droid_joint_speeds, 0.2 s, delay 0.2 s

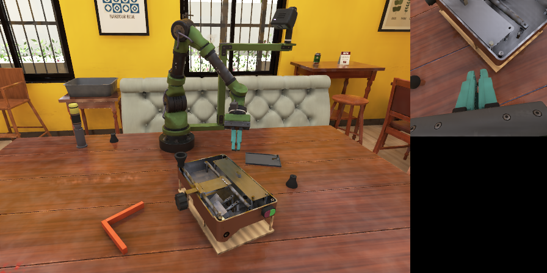R joints -17 11 42 132 -80 56 -74, 289 214 124, 59 -14 -80, -24 -97 0, 8. Camera 1075 -5 535, -90 12 -42, 13 99 1

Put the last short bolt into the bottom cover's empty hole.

[-0.28, 0.50, -0.54, -0.44, -0.54, 1.21, 0.18, 1.00]
